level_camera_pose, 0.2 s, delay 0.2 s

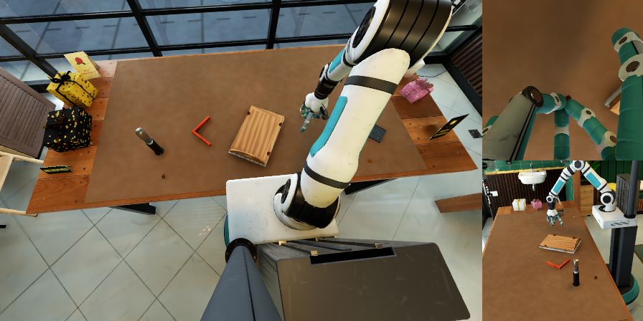R 344 748 555, 0 100 -1, -72 0 70, 1, tips 0 -6 143, 89 -29 145, 7 7 144, -7 7 144, -89 -29 145. Base. Camera 836, 0 92 38, 100 0 0
R586687389500600499428500570001t500500500i500500500m500500500r500500500l500500500 B500500500

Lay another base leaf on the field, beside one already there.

R573687394500600500402500521000t500501499m498499499r502499499l499499500
